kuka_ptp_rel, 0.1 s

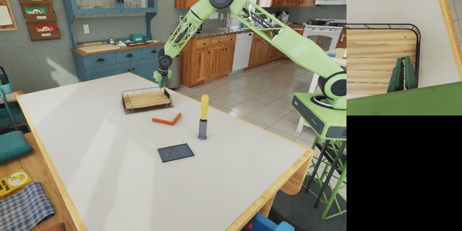R joints 16 53 88 -33 26 62, 975 -322 90, 20 -31 -93, -76 -64 5, 6. Torso joints 651. Base. Camera 725 1042 600, 10 -88 -47, -99 -12 -1

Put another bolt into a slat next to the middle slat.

PTP_REL {A1 0.20, A2 0.53, A3 -0.21, A4 0.05, A5 -0.46, A6 1.13}
GRIP(0.0)
